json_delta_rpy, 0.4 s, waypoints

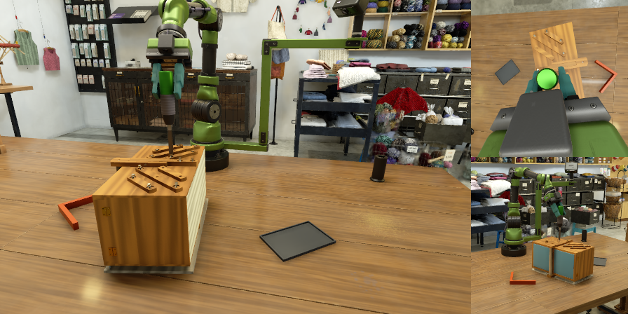R 422 44 330, 56 11 -82, 18 -98 -1, 35. Camera 1021 324 400, -93 -19 -33, -21 98 1

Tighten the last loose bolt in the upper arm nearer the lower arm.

{"arm": {"position": {"x": 2.4, "y": -1.5, "z": -2.0}, "rotation": {"roll": -0.2, "pitch": 0.0, "yaw": 0.6}, "grip": 0.27}}
